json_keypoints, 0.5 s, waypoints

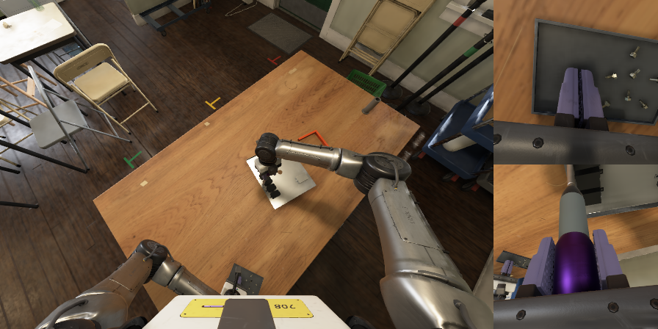R 438 -92 210, -24 -12 -96, 47 -88 -1, 36. L -3 42 20, 28 -12 -95, -40 -92 0, 2. Base. Head 0 69. Camera 216 0 883, 36 0 -93, 0 -100 0
{"right": {"points": [466.1, -77.2, 325.5, 424.3, -66.9, 210.0, 450.9, -116.3, 209.6]}, "left": {"points": [-36.5, 56.3, 134.4, -7.0, 31.7, 20.2, 1.7, 51.5, 20.3]}, "base": [0.0, 0.0, 0.000], "head": [0.002, 1.200]}

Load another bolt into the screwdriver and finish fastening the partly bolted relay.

{"right": {"points": [465.7, -76.2, 322.9, 432.4, -81.9, 207.3, 442.0, -99.5, 207.2]}, "left": {"points": [-36.0, 56.4, 133.4, -5.9, 32.6, 19.3, 2.1, 50.9, 19.3]}}
